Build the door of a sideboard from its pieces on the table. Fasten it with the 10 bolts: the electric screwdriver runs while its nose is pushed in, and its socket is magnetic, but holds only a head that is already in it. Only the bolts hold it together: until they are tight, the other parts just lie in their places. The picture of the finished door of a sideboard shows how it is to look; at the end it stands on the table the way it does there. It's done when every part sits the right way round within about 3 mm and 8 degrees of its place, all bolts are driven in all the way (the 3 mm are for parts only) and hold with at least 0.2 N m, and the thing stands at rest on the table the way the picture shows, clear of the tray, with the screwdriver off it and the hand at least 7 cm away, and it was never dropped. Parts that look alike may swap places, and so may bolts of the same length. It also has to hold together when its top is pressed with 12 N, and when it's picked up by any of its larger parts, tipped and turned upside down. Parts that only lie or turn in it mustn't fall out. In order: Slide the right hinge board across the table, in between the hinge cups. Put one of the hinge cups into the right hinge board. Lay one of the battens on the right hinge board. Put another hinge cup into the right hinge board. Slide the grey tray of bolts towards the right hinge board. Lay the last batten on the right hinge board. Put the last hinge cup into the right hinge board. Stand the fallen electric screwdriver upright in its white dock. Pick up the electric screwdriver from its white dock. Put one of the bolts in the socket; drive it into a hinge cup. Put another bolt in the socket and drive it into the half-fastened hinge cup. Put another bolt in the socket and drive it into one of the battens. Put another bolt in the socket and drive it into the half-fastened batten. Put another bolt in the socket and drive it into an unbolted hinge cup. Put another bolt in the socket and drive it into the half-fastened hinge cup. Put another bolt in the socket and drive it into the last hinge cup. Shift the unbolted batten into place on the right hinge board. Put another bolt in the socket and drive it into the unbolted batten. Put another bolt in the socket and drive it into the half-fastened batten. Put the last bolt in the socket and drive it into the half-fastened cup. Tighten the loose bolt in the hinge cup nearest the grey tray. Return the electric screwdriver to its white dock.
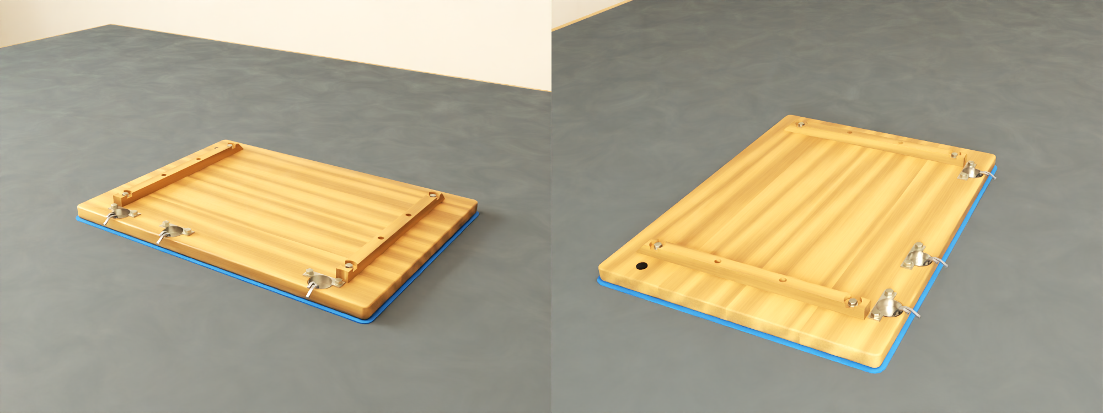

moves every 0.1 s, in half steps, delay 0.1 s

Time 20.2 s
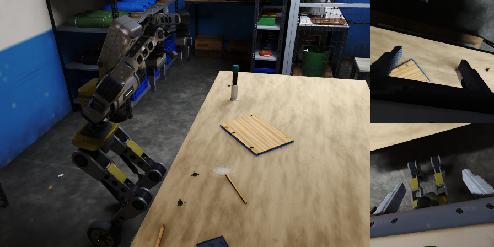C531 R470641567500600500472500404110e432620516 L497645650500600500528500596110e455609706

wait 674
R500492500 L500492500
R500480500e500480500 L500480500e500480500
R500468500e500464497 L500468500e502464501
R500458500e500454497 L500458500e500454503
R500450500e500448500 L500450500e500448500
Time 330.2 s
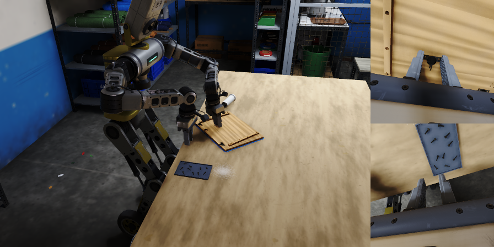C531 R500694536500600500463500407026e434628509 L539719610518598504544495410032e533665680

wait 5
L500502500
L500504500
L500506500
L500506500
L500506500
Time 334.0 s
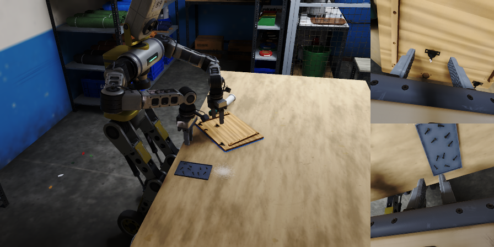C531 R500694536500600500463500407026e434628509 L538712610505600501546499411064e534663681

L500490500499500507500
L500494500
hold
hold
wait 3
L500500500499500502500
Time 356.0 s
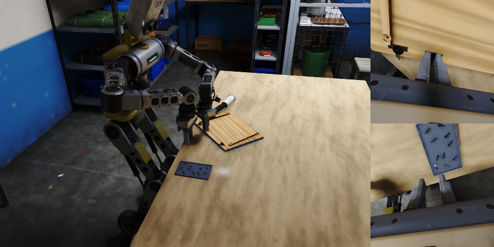C531 R500694536500600500463500407026e434628509 L522721602500600500545500411009e529670673

hold
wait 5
Le492514501
hold
hold
hold
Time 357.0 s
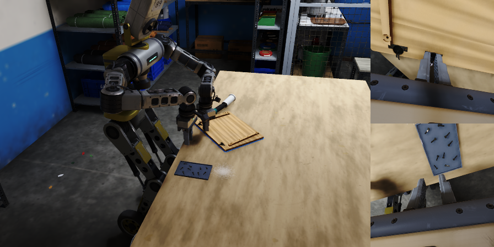C531 R500694536500600500463500407026e434628509 L522721602500600500545500411009e528671674

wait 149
L500508500
L500504500
L500498500
L502488501
L502474501
L502466504
L507462514501498498500
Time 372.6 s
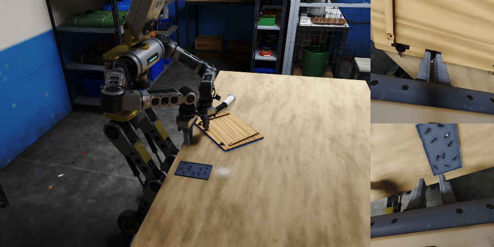C531 R500694536500600500463500407026e434628509 L522717602499600500545500411009e529670674

L512458526501494498512
L517460541501490498500e523466534
L523462555503488497516e527454548
L529468570505486497500e525450562
L531478580505484497512
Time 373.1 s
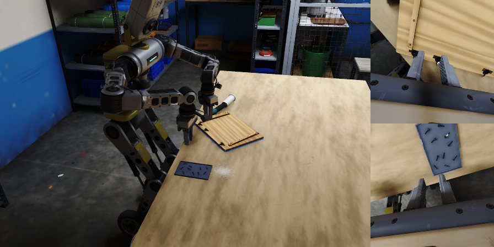C531 R500694536500600500463500407026e434628509 L527706613502600502552500415031e534663681

L535488587504482495500
L538496590505482494511
L538504590505480494500
L537510588505480494509
L534514583504484495500
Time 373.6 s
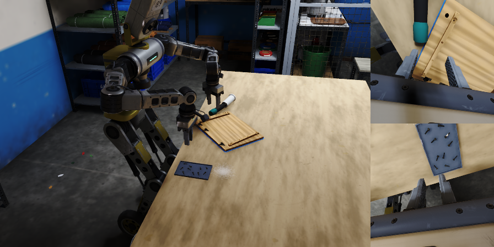C531 R500694536500600500463500407026e434628509 L536704637506600507567501425062e534657703

L529516573504486495507
L522516559504488495500
L519516546503490497500
L513512530501494498500
L510508519501496498500
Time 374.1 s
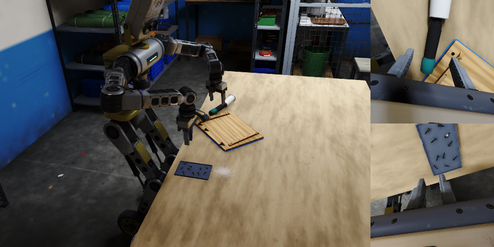C531 R500694536500600500463500407026e434628509 L543708655509599510575500434070e528655721

L503504508
hold
L500500500
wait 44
L500500500500500500495
L500504500
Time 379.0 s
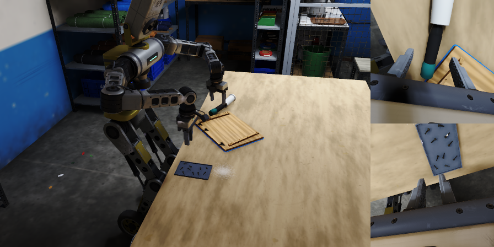C531 R500694536500600500463500407026e434628509 L543709656509599511576500434070e528655721

L502510501500500500487
L503520500
L501528498500498500491
L500532500e500506497
L502530501
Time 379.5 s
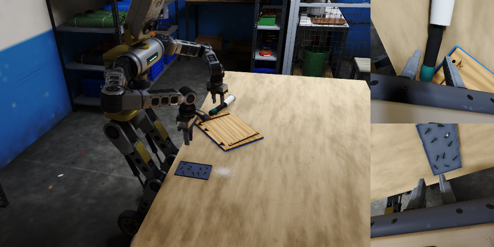C531 R500694536500600500463500407026e434628509 L544713656509599511576500435043e527656721

L502524501
L500520500
L500518500
L500516500
L500514500
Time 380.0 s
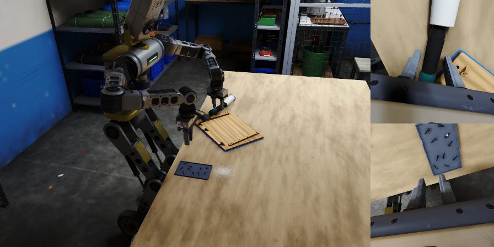C531 R500694536500600500463500407026e434628509 L544720656509599511576500435043e527658721

L500512500500500500490
L500510500
L500506500
hold
hold
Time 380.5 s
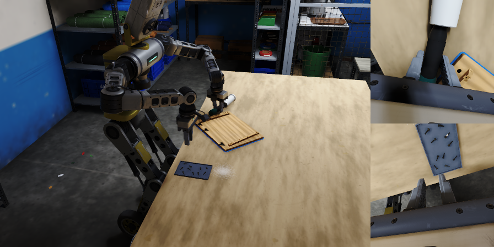C531 R500694536500600500463500407026e434628509 L544723656509599511576500435033e526659721

L498500499500500500480
hold
hold
hold
L501500498500500500490
L501500498500500500490
L501500498500500500490
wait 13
L501498498499500502500
L501494498496500502500
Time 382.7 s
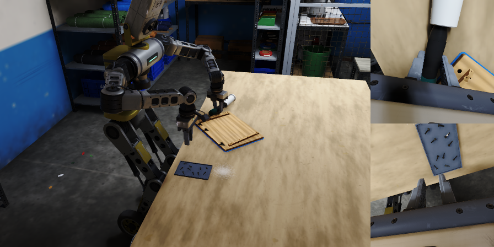C531 R500694536500600500463500407026e434628509 L544723656508599511576501435029e526659721

L501488498493500505500
L502484501491500508500
L503478503489500509500
L506470505487502512500
L512462505482502514500
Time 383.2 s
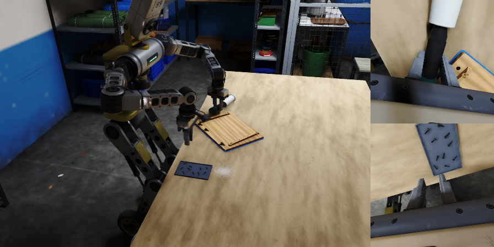C531 R500694536500600500463500407026e434628509 L543720656502600504577501436029e526658723

L513460506480500514500
L516460509480500514500
L518460510480500514500
L522460511480496514500
L523460513480496514500
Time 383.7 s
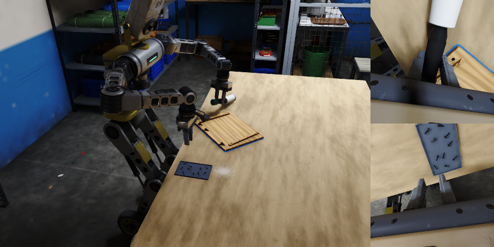C531 R500694536500600500463500407026e434628509 L545711657487598485578501438029e522653730

L525462514480494514500
L528464514478492513500
L529466515479490511500
L531468516481490513500
L532468518481490513500
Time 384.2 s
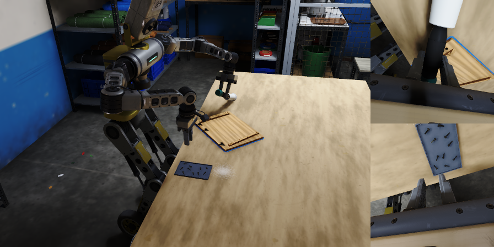C531 R500694536500600500463500407026e434628509 L550702659475590464583500444029e519651735

L531470519481488510500
L530472521481488510500
L530474524481488510500
L530476524482486508500
L530478524482486508500
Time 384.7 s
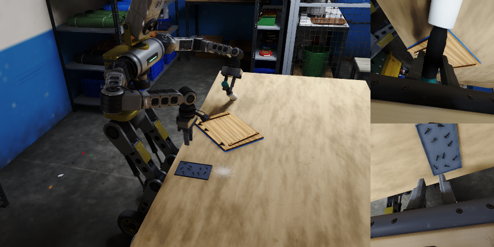C531 R500694536500600500463500407026e434628509 L556695663470577444588500453029e517650738

L529478528481486507500
L527478529479486508500
L525480530479486508500
L523482528479488508500
L522484530479488508500
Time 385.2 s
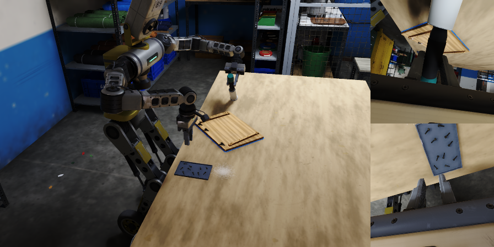C531 R500694536500600500463500407026e434628509 L563689670472559424594500466029e513650741

L520486528478488507500
L517488529476488506500e493498508
L517488529476490506500
L515490529475490507500
L512492526474492509500
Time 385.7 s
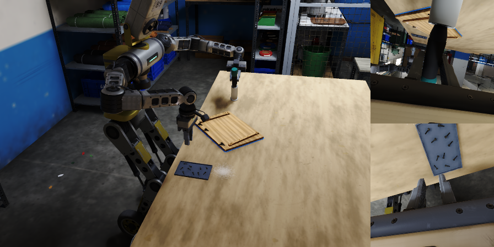C531 R500694536500600500463500407026e434628509 L568686678478542412597499475029e511650743

L509494526474494509500
L509496526476494506500
L508496521478496504500e501528487
L507496517482498503500
L504498517486498504500
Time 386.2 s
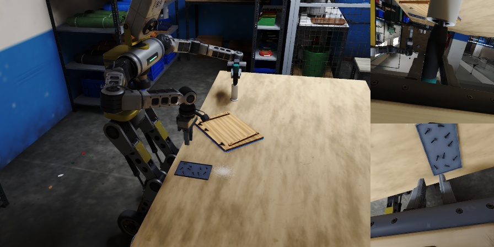C531 R500694536500600500463500407026e434628509 L571685686482520404598500481029e511655741

L504498514489498504500e502520491
L502498510493500502500
L500500506496500502500
hold
hold
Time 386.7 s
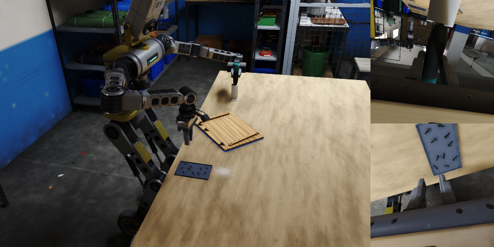C531 R500694536500600500463500407026e434628509 L571685689482513402598500482029e512659739

hold
hold
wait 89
L500498500497500500500e500510494
L499500502
L499502502496500502500
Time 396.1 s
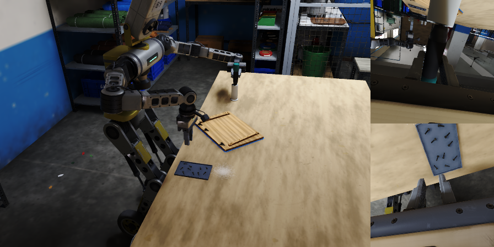C531 R500694536500600500463500407026e434628509 L572685689482512402598500482029e512660738

L499502502494500500500e501516490
L499504502494500500500
L499504502494500500500
L500504500
L500504500e500512494
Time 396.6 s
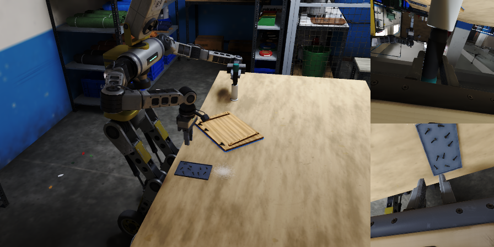C531 R500694536500600500463500407026e434628509 L571686689482507402598500482029e512663736

L500504500
L500504500
hold
hold
hold
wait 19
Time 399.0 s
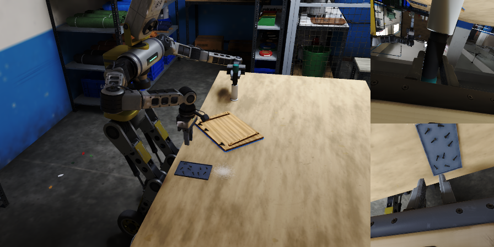C531 R500694536500600500463500407026e434628509 L571687689482507402598500482029e512665736

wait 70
L501500498500500500506
hold
L500500500500500500515
L500500500500500500505
L500500500500500500495
hold
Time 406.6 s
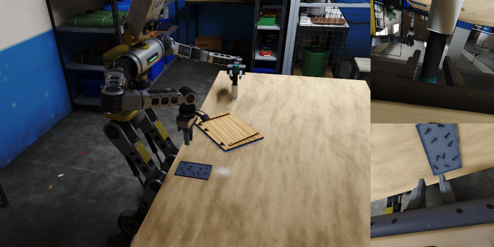C531 R500694536500600500463500407026e434628509 L571687689482507402598501482035e512665736

hold
hold
L499500502500500500509
hold
L500500500501500498510
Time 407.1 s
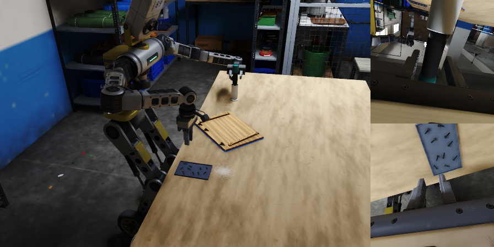C531 R500694536500600500463500407026e434628509 L571687689482507402598500482048e512665736

hold
L500498503503500500507
L500496506506500500500
L502494510510500498507
L504490514517500496500
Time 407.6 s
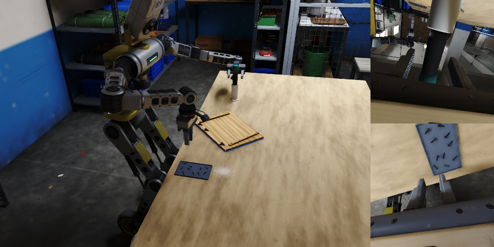C531 R500694536500600500463500407026e434628509 L571686690482510402598500482065e511664736

L505482515525500496506
L504474517532500494500
L502468515536500492500
L501462511542500492500
L501458508545500491500
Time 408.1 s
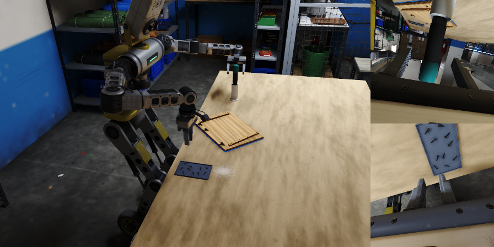C531 R500694536500600500463500407026e434628509 L572680694483538409598500482078e509652744

L500456506546500490500
L502456504546500490500
L500458503545504489500
L499464502542508486500
L500472500540512482500
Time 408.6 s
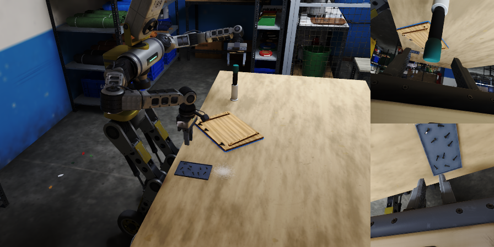C531 R500694536500600500463500407026e434628509 L572668695487575435598499480078e511644745

L500482497538516480507
L498490493536522481500
L499496492534526482500
L499498492533528484500
L499498492533530484500e521490482
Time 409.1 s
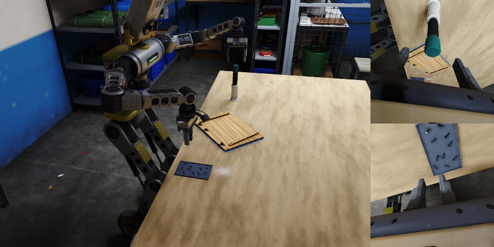C531 R500694536500600500463500407026e434628509 L572664694493593464593493463085e516643741

L498498493532530485500e518480486
L498496493529526488500e515478486
L498496493526522491500e513478488
L500500494521518494500
L500500497513512498500e507490492
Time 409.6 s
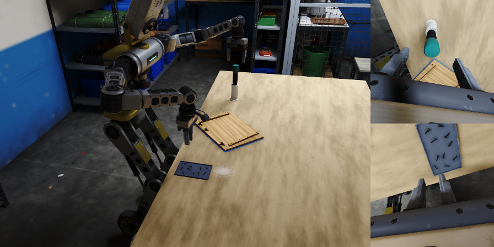C531 R500694536500600500463500407026e434628509 L572664692499600493579497439085e520638737

L498498499507506498500
hold
L500502500
hold
hold
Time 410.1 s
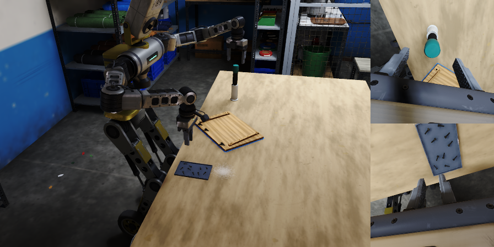C531 R500694536500600500463500407026e434627509 L571664692500600500575500434085e521637736

hold
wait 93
L500504500500500500493
L500510500
L502520501500500500484
L500532503
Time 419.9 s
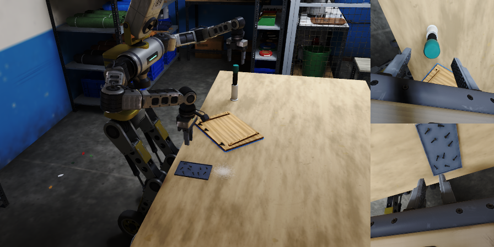C531 R500694536500600500463500407026e434627509 L571665692500600500575500434065e521637736

L500544503500500500490e489504512
L502552501
L502552501500500500494
L500550500
L500542500
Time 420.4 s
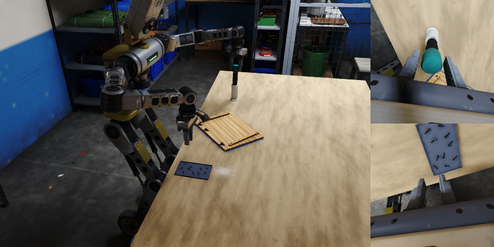C531 R500694536500600500463500407026e434628509 L572678692500600500575500434046e519639738

L500530500
L500518500500500500491
L500510500
L500506500
hold
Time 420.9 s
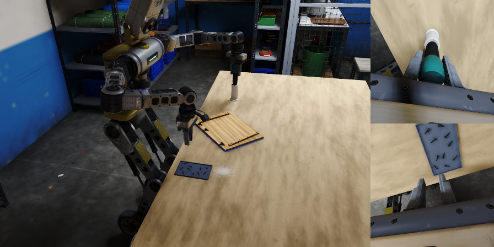C531 R500694536500600500463500407026e434628509 L572684692500600500575500434037e518641739

hold
L500500500500500500480
hold
L500500500500500500490
L500500500500500500490
L500500500500500500490
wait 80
L500498500
L500496500
L500492500
L500486500
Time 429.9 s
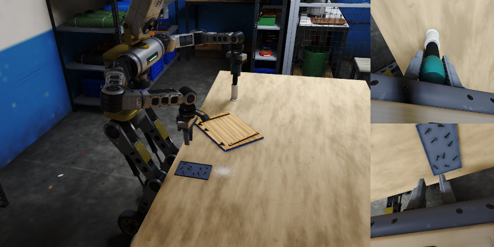C531 R500694536500600500463500407026e434628509 L572684692499600500575500434036e518641739

L498478499
L500466500
L500456500
L500448500
L500442500
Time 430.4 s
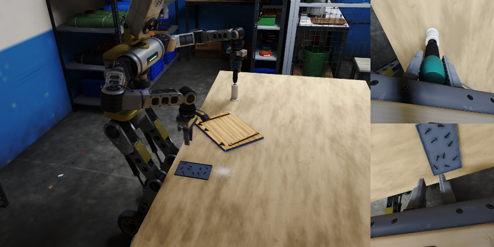C531 R500694536500600500463500407026e434628509 L572676693500600500575500434036e519639738

L500438500
L500436500e509472492
L500438500
L498446499e505470494
Re500500500 L498458499e503470497
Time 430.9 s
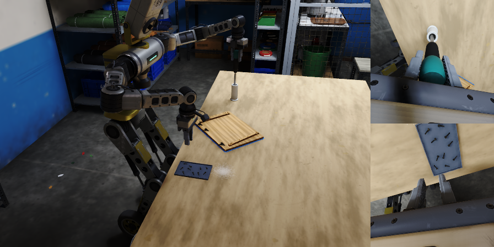C531 R500694536500600500463500407026e434627509 L572661693500600500575500434036e521634736

L500468500
L502478501e501486498
L501484498
hold
hold
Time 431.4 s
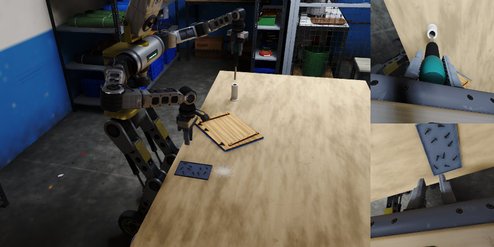C531 R500694536500600500463500407026e434626509 L572653692500600500575500434036e522628735

L500498500
hold
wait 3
B500500498
R493500496500502500500 L502498491500502500500 B500500488
R479500487500506500500 L508498473500506500500 B500500471
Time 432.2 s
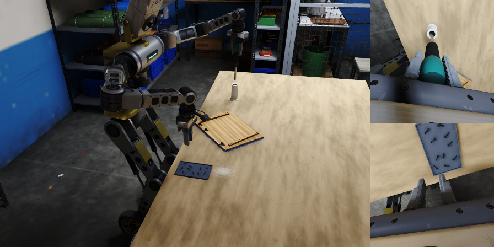C531 R500694535500600500462500407026e434626509 L572653692500600500575500434036e522628735

R462500477500510500500 L515498447500510500500 B500500454
R450502475500512500500 L516496434500512500500 B500500444
R455500482500510500500 L510496443501510498500 B500500441
R473500492500506500500 L504498469500506497500 B500500445
R498500499 L500498500 B500500457
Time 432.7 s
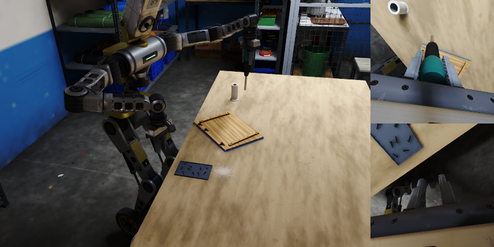C531 R468694521500600500438500421026e401627512 L581653651500600501554501416036e542628708

R523500507500496500500 L499498531499496502500 B500500474
R545498513500488500500 L498498557499488502500
R552498514500486500500 L499500565500486500500
R543500511500490500500 L498498554500490500500
R524502505500494500500 L498498530
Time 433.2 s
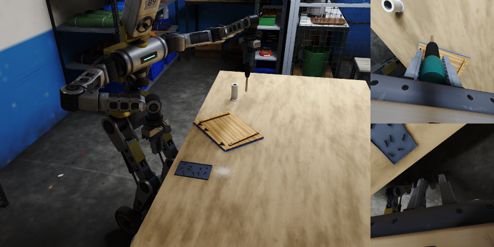C531 R469694522500600500439500421026e397627514 L581653653500600500554500416036e545629706

R509500502 L498498511500498500500
R502500501500500500500
L499498502
R500500500
hold
hold
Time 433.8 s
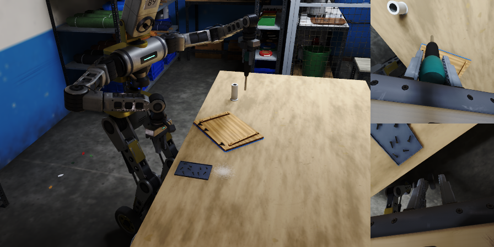C531 R471694522500600500440500420026e401627513 L581653655500600500556500417036e544629709

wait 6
L498498493500504500500
L491498474500516500500
L482496444500534500500e514488469
Re500500500 L469494414500556500500e518478452
L455492391500574500500e520470435
L437490375500586500500e519462421
